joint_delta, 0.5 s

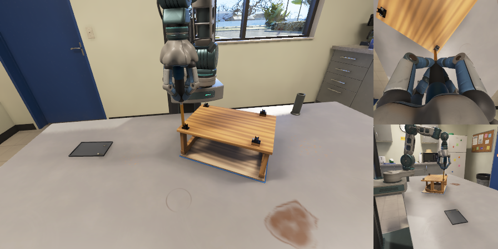R joints -23 49 4 106 0 70 19, 512 -81 259, 0 0 -100, 70 -71 0, 16, tips 0 -17 154, 17 0 155, 0 17 155, -17 0 155. Torso joints 572. Base. Camera 1024 -125 448, -86 10 -51, 14 99 -4

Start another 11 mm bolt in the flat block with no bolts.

R499500502503503492499485t501518489i470499479m502467475r531499478 B500500500
